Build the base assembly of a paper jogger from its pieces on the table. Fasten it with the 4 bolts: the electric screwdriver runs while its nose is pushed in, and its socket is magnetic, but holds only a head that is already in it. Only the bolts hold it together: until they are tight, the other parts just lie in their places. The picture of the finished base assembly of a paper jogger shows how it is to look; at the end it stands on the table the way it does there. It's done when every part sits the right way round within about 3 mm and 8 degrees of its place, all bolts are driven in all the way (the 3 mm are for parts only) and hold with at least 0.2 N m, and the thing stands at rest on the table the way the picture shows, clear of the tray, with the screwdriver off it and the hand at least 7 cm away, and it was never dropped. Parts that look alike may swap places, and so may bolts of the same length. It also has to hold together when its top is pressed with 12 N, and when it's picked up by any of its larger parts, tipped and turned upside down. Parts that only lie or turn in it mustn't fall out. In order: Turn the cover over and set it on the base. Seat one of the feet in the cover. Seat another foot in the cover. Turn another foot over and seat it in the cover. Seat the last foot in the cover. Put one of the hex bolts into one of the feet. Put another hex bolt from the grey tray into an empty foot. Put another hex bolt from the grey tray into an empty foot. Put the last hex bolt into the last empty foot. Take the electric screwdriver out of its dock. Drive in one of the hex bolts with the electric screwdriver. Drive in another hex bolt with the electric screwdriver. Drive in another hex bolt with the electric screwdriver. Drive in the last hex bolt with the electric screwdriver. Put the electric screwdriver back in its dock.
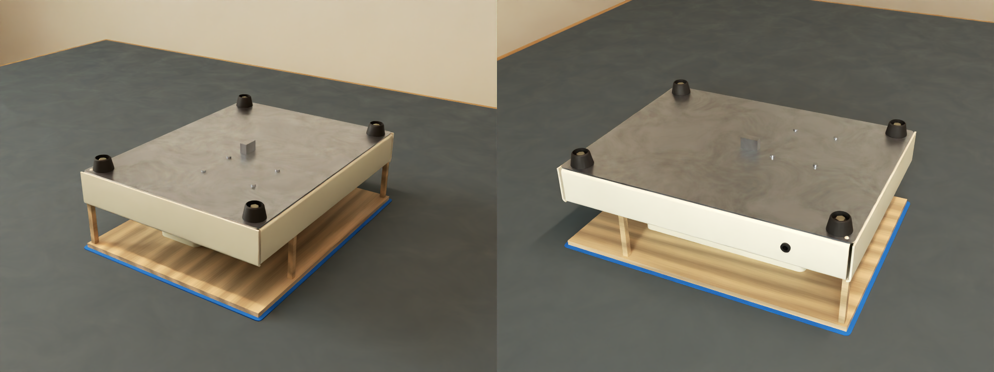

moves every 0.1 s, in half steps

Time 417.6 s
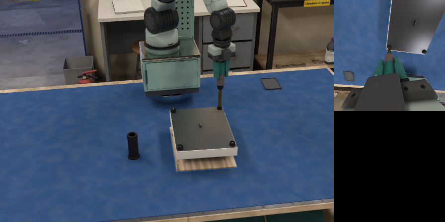C532 R544699633501600500408501461029e508580674

hold
hold
R498510501
hold
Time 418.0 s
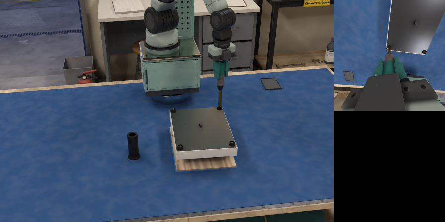C532 R544699633501600500408501461029e508580674

hold
R500510500
hold
hold
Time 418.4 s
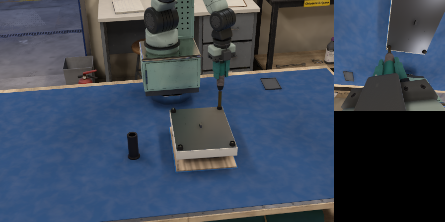C532 R544700633501600500408501461029e508580674

hold
R498510501
hold
R500510500
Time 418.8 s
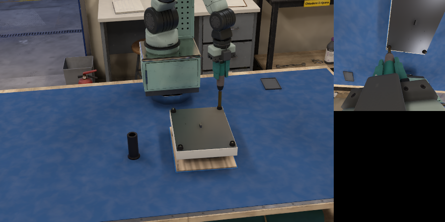C532 R544700633501600500408501461029e508580674

R500510500
hold
hold
R498510501
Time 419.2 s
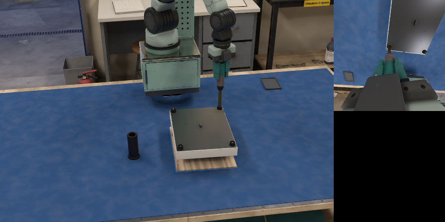C532 R544700633501600500408501461029e509580674

hold
R500510500
R500510500
hold
